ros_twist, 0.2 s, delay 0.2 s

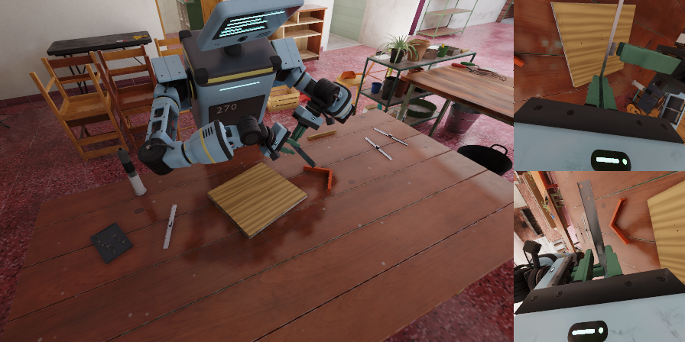R 459 83 239, 1 82 -57, 0 -57 -82, 22. L 403 116 232, 0 -57 -82, 0 -82 57, 3. Base. Camera 1071 -325 766, -69 29 -66, 41 91 -3

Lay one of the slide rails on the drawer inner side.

right_twist: {linear: {x: -0.001, y: 0.012, z: -0.007}, angular: {x: 0.00, y: 0.00, z: 0.00}}
right_gripper: {position: 0.022}
left_twist: {linear: {x: 0.000, y: 0.000, z: 0.000}, angular: {x: 0.00, y: 0.00, z: 0.00}}
left_gripper: {position: 0.000}
cmd_vel: {linear: {x: 0.000, y: 0.000}, angular: {z: 0.00}}
